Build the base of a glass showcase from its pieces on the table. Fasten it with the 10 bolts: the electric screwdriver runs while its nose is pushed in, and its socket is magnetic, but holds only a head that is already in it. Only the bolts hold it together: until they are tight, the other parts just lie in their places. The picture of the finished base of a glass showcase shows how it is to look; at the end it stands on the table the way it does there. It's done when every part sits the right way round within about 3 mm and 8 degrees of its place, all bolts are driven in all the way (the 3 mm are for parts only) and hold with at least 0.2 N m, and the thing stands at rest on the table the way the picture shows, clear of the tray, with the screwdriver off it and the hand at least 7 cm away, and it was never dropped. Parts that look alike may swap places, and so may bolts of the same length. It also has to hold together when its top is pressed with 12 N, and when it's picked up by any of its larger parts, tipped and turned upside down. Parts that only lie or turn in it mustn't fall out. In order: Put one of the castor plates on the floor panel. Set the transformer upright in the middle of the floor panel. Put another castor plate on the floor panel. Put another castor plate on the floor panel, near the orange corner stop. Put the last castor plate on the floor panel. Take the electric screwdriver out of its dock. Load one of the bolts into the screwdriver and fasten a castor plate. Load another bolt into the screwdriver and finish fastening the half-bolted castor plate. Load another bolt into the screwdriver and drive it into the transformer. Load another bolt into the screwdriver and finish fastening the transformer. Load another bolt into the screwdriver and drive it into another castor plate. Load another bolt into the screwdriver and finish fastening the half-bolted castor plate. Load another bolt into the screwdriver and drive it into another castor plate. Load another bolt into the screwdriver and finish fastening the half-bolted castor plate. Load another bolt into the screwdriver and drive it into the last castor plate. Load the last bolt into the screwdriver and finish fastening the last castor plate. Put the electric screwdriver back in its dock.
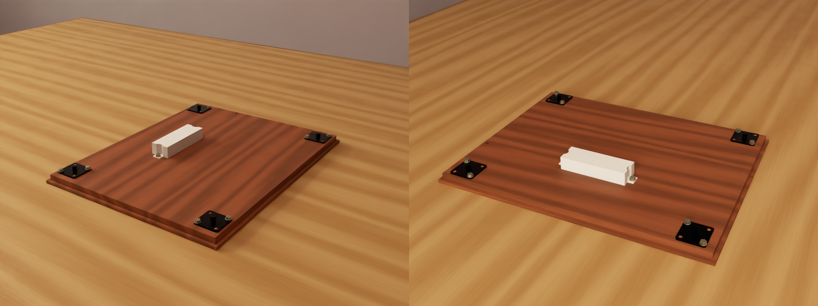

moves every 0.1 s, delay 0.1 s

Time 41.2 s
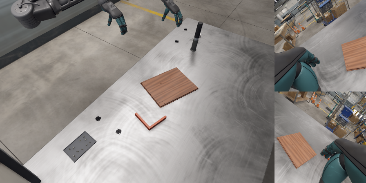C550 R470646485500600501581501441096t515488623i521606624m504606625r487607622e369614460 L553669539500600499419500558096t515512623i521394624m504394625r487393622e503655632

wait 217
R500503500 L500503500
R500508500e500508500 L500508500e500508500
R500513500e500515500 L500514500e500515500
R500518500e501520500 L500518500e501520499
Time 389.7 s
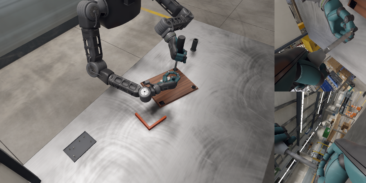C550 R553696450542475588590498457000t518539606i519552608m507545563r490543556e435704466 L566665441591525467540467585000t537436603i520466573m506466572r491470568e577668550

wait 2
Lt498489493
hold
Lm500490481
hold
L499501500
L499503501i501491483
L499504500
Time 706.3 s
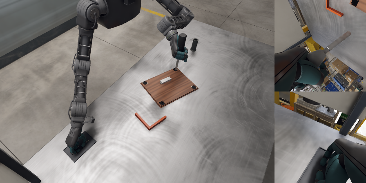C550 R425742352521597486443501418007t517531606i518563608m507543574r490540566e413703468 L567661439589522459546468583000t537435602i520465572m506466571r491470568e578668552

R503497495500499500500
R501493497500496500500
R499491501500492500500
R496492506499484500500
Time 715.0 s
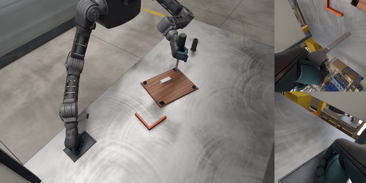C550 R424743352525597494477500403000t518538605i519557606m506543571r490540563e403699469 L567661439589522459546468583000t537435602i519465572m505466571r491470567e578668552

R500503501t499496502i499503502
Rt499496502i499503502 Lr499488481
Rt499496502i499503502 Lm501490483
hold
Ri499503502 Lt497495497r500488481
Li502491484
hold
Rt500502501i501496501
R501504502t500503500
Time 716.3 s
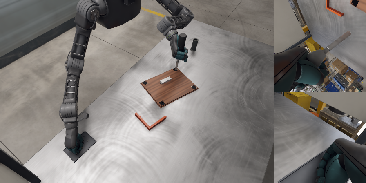C550 R424742352525597494477500403000t518538606i519553608m507543574r490540566e403699469 L567661439589522459546468583000t537435601i519465572m506466571r491470568e578668552

Rt500499500i500499500 Lt497494497
Rt500502498i500497498m500500498r500500498
Rt501503498i501496498m500500497r500500497
R501501502t501504498i501495498m500500497r500500497
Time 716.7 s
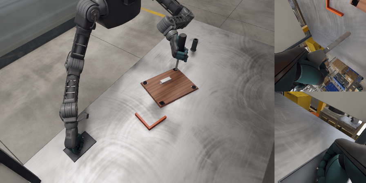C550 R424742352525597494477500403000t518538605i519552607m507543573r490541565e403700469 L567661439589522459546468583000t537435602i519465572m506466571r491470568e578668552

R501498502m500500497r500500497
R501494501t500505498m500500497r500500497
R501490500m500500497r500500497e494498499
R500486499m500500497r500501497 Lr499488480
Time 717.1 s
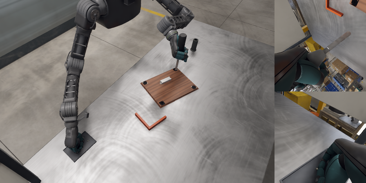C550 R424742353525597495477501403000t518538606i519551608m507543569r490541561e403699469 L567661439589522459546468583000t537435602i519465572m506466571r491470568e578668552

R499486500m500500497r500501497
Rm500500497
Rm500500497r500501498
R501500500500499500500m500501498
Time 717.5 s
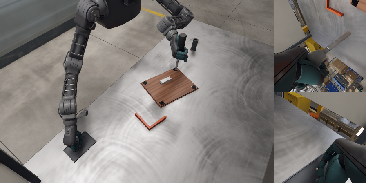C550 R424737353525597494477501403000t518538606i519551608m507543565r490542557e400699468 L567661439589522459546468583000t537435602i519465572m506466571r491470568e578668552

Rr500501499
R500500500m500501499
Rm500501499 Lm500490482
hold
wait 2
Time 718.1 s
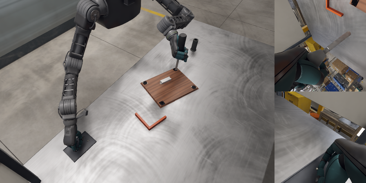C550 R424737353525597495477501403000t518538606i519551608m507545562r490543556e400699468 L567661439589522459546468583000t537435602i520465572m505466571r491470568e578668552

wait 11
Lr499488481
Li503491484
hold
hold
Lt498494497
hold
hold
Li502491484
hold
hold
Lm501490483
hold
hold
Lt497494496
hold
hold
hold
R501498500 Li501491484
R502495500500500499500i501495497
R507492504499500497500
R514488510498500495500 Lt497494497
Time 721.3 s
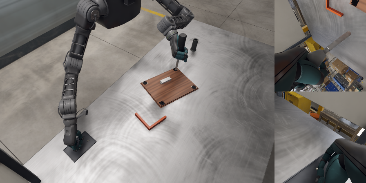C550 R425735353526596495477501403000t518538606i520551608m507545562r490543556e400699468 L567661439589522459546468583000t537435601i519465572m506466571r491470568e578668552

R523486517498499492500
R531484522498498489500
R536485526497498487500
R538487529497497486500
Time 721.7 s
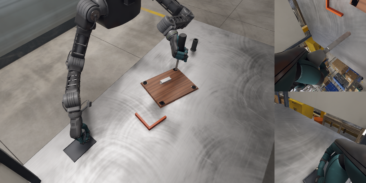C550 R436729361539592492479500402000t518538606i520551608m507545562r490543556e402702474 L567661439589522459546468583000t537435602i519465572m506466571r491470568e578668552

R539488529497496485500 Lt497494497
R540487528497495485500
R541486527498494484500
R542487529498493484500 Li502491484
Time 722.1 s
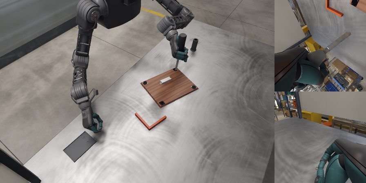C550 R453723373558581491485499401000t518538606i520551608m507545562r490543556e406707486 L567661439589522459546468583000t537435602i519465572m506466571r491470568e578668552

R541489530498492485500e496501520 Lm500490482
R540491531499490485500e488497517
R539491529499489484500e489497513
R540490528500489484500e486496507
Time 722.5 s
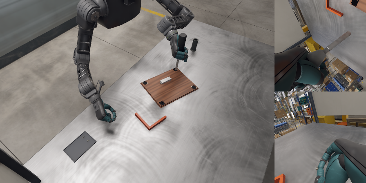C550 R469719385573569496495499400000t518538606i520551608m507545562r490543556e406708494 L567661439589522459546468583000t537435602i519465572m505466571r491470568e578668552

R542491529501488484500t501505498
R543491529501487484500
R543492528502486484500
R543492526503485485500
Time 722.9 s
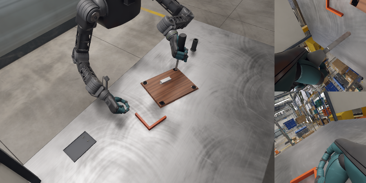C550 R490714399587548512515499401000t518538606i520551608m507545562r490543556e404707497 L567661439589522459546468583000t537435602i519465572m505466571r491470568e578668552

R542492525504484485500
R541492526504483485500
R542493528505482485500 Lt497494496
R545492529506481485500e517503483
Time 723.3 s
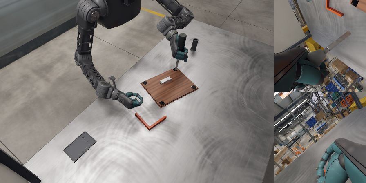C550 R507710412589527536537499407000t518538606i520551608m507545562r490543556e408709494 L567661439589522459546468583000t537435602i519465572m505466571r491470568e578668552

R546491528508480486500e518501477
R544491526509479488500
R544492526509478488500
R546494527510478488500e536498474
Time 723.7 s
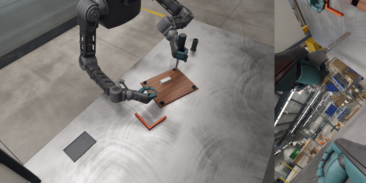C550 R526705425578504563563499422000t518538606i520551608m507545562r490543556e418710486 L567661439589522459546468583000t537435602i519465572m505466571r491470568e578668552

R546496526511478490500
R544496525511478492500e536491469
R539493526509480493500e532491473
R532491525507485495500e522491480
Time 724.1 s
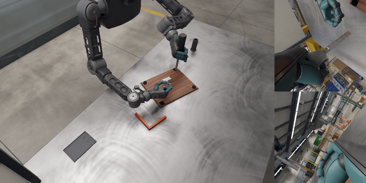C550 R544702437553482583584499446000t518538606i520551608m507545562r490543556e434708475 L567661439589522459546468583000t537435602i519465572m505466571r491470568e578668552

R524491524505491497500
R516492521502496499500e506499499
R510494517
R505495510500500500500
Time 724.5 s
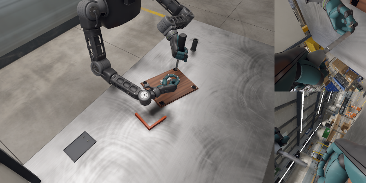C550 R553698447541476588590498457000t518538606i520551608m507545562r490543556e441706471 L567661439589522459546468583000t537435602i519465572m505466571r491470568e578668552

R502497505i500496497
R501498502
Lt497495497i503491484
hold
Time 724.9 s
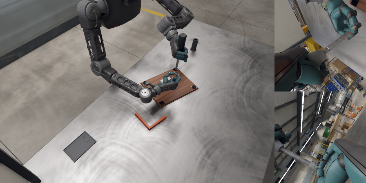C550 R554697449541475588590498457000t518539606i519551608m507545562r490543556e441706472 L567661439589522459546468583000t537435602i519465572m505466571r491470568e578668552

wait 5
Li502491484
hold
hold
hold
Lm501490482
hold
hold
L500501500
L500504500500499501500
L499508501500498501500
L498509501500497501500
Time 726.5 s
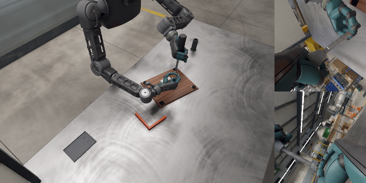C550 R554697449542475588590498457000t518539606i519551608m507545562r490543556e441706472 L567663439589522460545468583000t537435601i520465572m506466571r491470568e578668552

L498507501t497495498
Rt501505497
hold
hold
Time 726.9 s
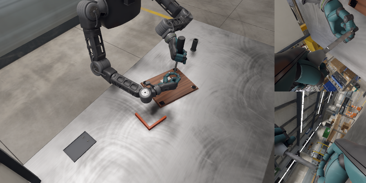C550 R554697449542475588590498457000t518539606i519551608m507545562r490543556e441706472 L566665440590522462543468584000t537435602i520465572m506466571r491470568e577670552

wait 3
Lr500488480
Lt497494496i501491484
L500500499
L500501499
L500503500
L499503500
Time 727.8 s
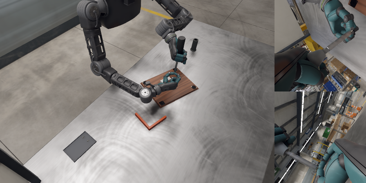C550 R554697449542475588590498457000t518539606i519551608m507545562r490543556e441706472 L567665440590522462543468584000t537435602i519465572m506466571r491470568e577670552

L499502500m500490483r499488480
hold
hold
hold
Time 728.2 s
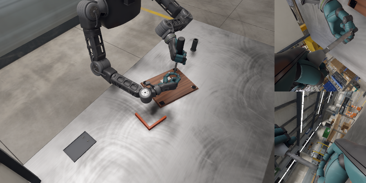C550 R554697449542475588590498457000t518538606i519551607m507545562r490543556e441706472 L566666440590522462543468584000t537435601i519465572m505466571r491470568e577670552

Li502491484
Rt500504498i501496498
Ri501497498
R500499500t500503498m500500501 Lt497495497
hold
R500500501r500500501
R500501501i500498499m500499501
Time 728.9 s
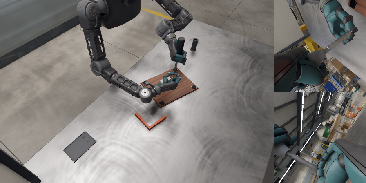C550 R553697449542475588590498457000t518538606i520551607m507545563r490543556e440706472 L566666440590522462543468584000t536435601i519465572m505466571r491470568e577670552

R500503500m500499502
R500504500t501502499r500499501
R500505500e497498495 Lt498495498
R500506500
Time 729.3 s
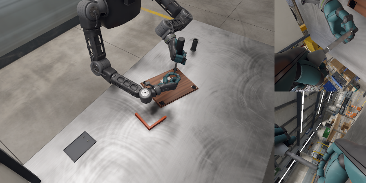C550 R553698449542475588590498457000t518538606i519551608m507544565r490543557e441706472 L566667440590522462543468584000t536435601i519465572m505466571r491470568e577670552

R499507499t500503499m500500501r500500501e497498494
Rt499502499i500497498
R500502500
hold
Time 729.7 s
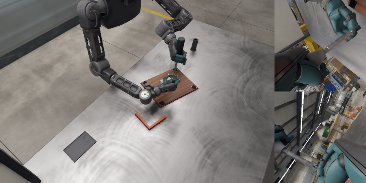C550 R553700449542475588590498457000t518539606i519550607m507544566r490542558e439705470 L566667440590522462543468584000t537435602i519465572m505466571r491470568e576670552

Rt500502499i500498499 Lt497494496
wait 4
Li503491485m501490482
hold
Lr499488481
hold
hold
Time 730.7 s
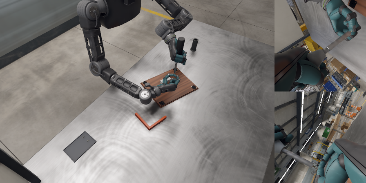C550 R553701449542475588590498457000t518539606i519550607m507544566r490542558e439706470 L566666440590522462543468584000t537435601i520465572m506466571r491470568e576670552

hold
Li502491484
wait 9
R500500499 Lm500490482
R499501497 Li501491484
R498501494 L501499501
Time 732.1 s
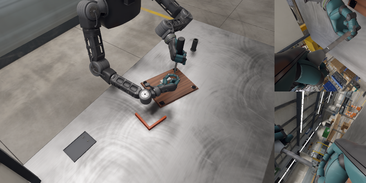C550 R553701449542475588590498457000t518539606i519550607m507544566r490542558e439705470 L566666440590522462543468584000t537435601i520465572m505466571r491470568e576670552

R495503488 L501500503
R491505483499500501500 L501501505501501501500
R482506479497501502500 L501502506
R473505476494502503500 L502503507500502501500
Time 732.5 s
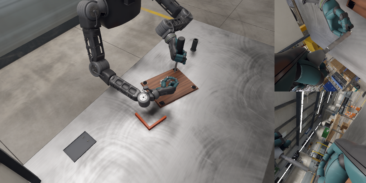C550 R550702444542477588590498457000t518539606i519550607m507544566r490542558e439705468 L567667441590522461544468584000t537435602i519465572m505466571r491470568e577671553

R464505474490503505500i500499500m500500502r500499502 L501504510500502501500
R457503474488504507500t500499500i500504500r500499505 L500505512500502501500
R454501474486506508500t500498501i499507501m499500507r500498507e453491490 L501507513500503501500i502491484
R454500474485509509500t500496501i499507501r500499505 L502509515501503501500
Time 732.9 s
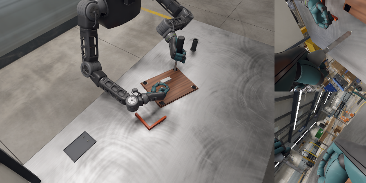C550 R534705433548493588588499452000t518539606i519552607m507544568r490541562e427703464 L567669446588522458547469583000t537435602i519465572m505466571r491470568e579672558

R454502474486512509500m500500505 L502510517501503501500
R453505476487514510500t500497500i500503500m500500502 L502511518500504501500
R452506477487516511500i500502500 L502513519500504501500
R452506478488518512500t500498500i500502500 L501513519500504501500
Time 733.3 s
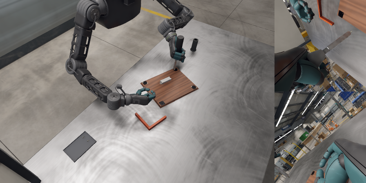C550 R515707421562519576578499437001t518535606i519558608m506544574r490540566e406698463 L568674453586522454551469580000t537435602i519465572m505466571r491470568e582674567

R453506478489521512500e447477516 L501513518501504501500
R454506479490523513500t499498500i499502500 L501513518501504500500
R455508480491525514500t500499500 L502513519500504500500
R457509480493526514500t500498500i500502500e459468517 L502513519500504501500
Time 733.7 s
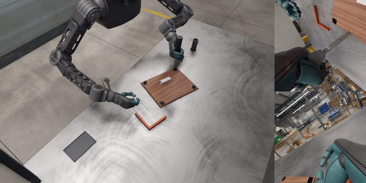C550 R498710412575540553558500418003t518534606i518560608m506544574r490540566e383688470 L568679459583523449556468577000t537435602i519465572m505466571r491470568e584675578

R463508482495524512500i500501500 L503512518501503501500
R469507484496522511500e486495523 L504511516501503501500
R471507485497522511500i500501500e505523539 L504511516500503501500
R470509486499526512500 L504512519500504501500
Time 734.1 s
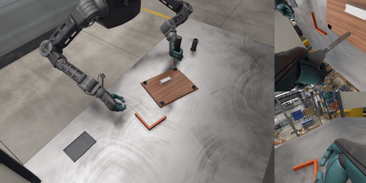C550 R480714402578559518522500403006t518532606i518562608m506544574r490540566e370679477 L569685468580523444560469574000t537435602i519465572m505466571r491470568e585675589

R469511487500529512500 L504513520501504501500
R469511485501529512500 L503513518501504500500
R471510483502529512500 L503514516500503500500
R472510482504529512500 L502514517500503501500
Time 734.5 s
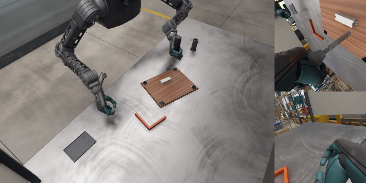C550 R466719396568572488483500402006t518532606i518563608m506544574r490540566e381694496 L570691476577522440564468570000t537435602i519465572m505466571r491470568e586674601

R474510484505530511500e540524506 L502514518501504501500
R477511486506530510500 L502513516501504501500
R478511486507529509500 L501513513501503501500
R479511486508529508500 L501512511500502501500t497494497
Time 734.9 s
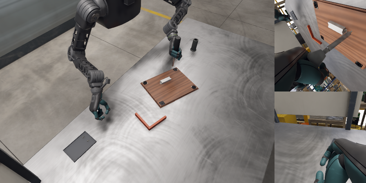C550 R454723388547582468443501418006t518532606i518563608m506544574r490540566e397704500 L570697482573523436568469567000t537435602i519465572m505466571r491470568e585671611

R479511486508530507500 L501511510500502501500m501490483
R480512487508530506500e535508475 L502510509501502500500
R481513487509530505500 L502509507501502500500
R481514486510529504500 L501508505
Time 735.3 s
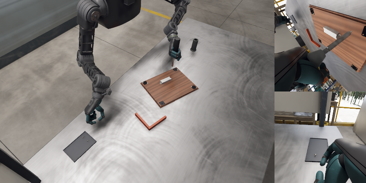C550 R444727382524589462414501449006t518532606i518563608m506544574r490540566e412709493 L571702487572523434570469565000t537435602i519465572m506466571r491470568e584670617

R483514486510529503500 L501507503
R484512486510530502500 L501505502
R484509486509529501500e528491462 L501505501i503491484
R484508488508525501500 L501504500
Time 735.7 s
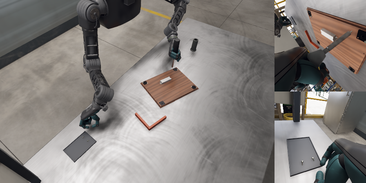C550 R435732376505595468401502490006t518532606i518563608m506544574r490540566e426709480 L571705488571523433570469564000t537435602i519465572m506466571r491470568e583670619

R486507491507519501500 L500503500
R491505494505514501500 Lt498494496
R495503497503508501500 L501501501
R498501499501503500500 Li502491484
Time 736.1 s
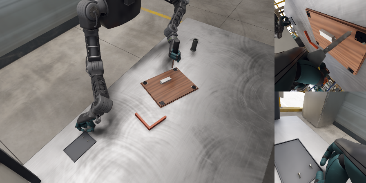C550 R429735373497597475401501515006t518532606i518563608m506544574r490540566e433705468 L571706488571523433570469564000t537435602i520465572m506466571r491470568e582671619

R499500500500501500500
hold
Lr499488480
hold
hold
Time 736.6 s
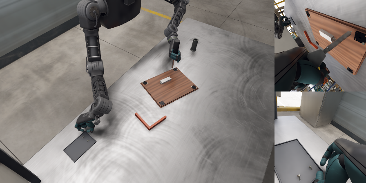C550 R429735373496597476402501518006t518532606i518563608m506544574r490540566e433704467 L571706488571523433570469564000t537435601i520465572m506466571r491470568e582671619

Lm500490482
L500499500t497494497
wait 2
Li501491484
hold
L501500500
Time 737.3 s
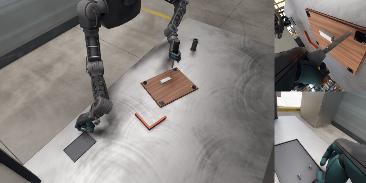C550 R429735373496597476402501518006t518532606i518563608m506544574r490540566e433704467 L571706488571523433570469564000t537435602i520465572m505466571r491470567e582671619

L503501500t497494497
L505502501
L507501501
L507501502
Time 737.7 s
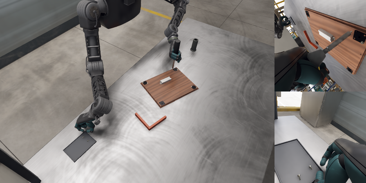C550 R429735373496597476402501518006t518532606i518563608m506544574r490540566e433704467 L572707488571523433570469564000t537435602i519465572m505466571r491470567e582671619

L504502501
L500503501t497494496i502491484
L499502500
L499501500
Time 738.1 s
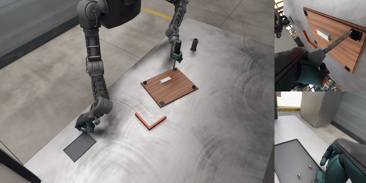C550 R429735373496597476402501518006t518532606i518563608m506544574r490540566e433704467 L574708488571523433570469564000t537435602i519465572m505466571r491470567e582670620

L500502500
L501502500
Lr499488481
hold
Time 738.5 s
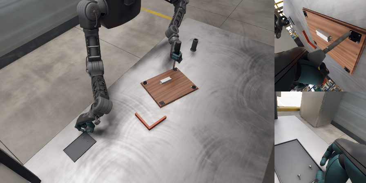C550 R429735373496597476402501518006t518532606i518563608m506544574r490540566e433704467 L574709489571523433570469564000t537434601i519465572m505466571r491470568e582671620

hold
Lt497495497
hold
hold
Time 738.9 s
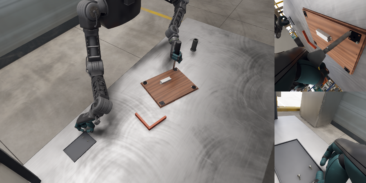C550 R429735373496597476402501518006t518532606i518563608m506544574r490540566e433704467 L574709489571523433570469564000t537434601i519465572m505466571r491470568e582671620

hold
L500500500
L500502500
L500505500
L500507500
